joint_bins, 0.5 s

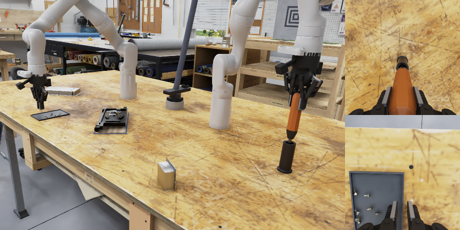R joints -6 46 -7 89 7 45 -3, 585 -342 811, 0 0 -100, 2 -100 0, 15. L joints -61 20 2 95 -1 65 92, 256 714 999, 0 0 -100, -48 -88 0, 32. Camera 1137 976 1203, -72 -62 -31, -67 74 5

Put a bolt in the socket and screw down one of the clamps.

113 117 100 129 150 143 208 24 140 109 120 97 130 178 129 0
